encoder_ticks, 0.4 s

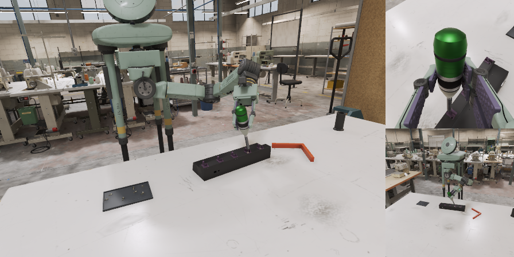R joints -84 77 65 96 75 73 40, 770 221 186, 58 -50 -64, -71 -69 -11, 37. Torso joints 605. Base. Camera 1355 -198 429, -87 35 -34, 39 92 -6
1096,2924,2791,3138,2901,2875,2503,37,605,0,0,2048

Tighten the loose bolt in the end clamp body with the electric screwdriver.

1073,2853,2712,3017,2780,2914,2630,20,605,0,0,2048
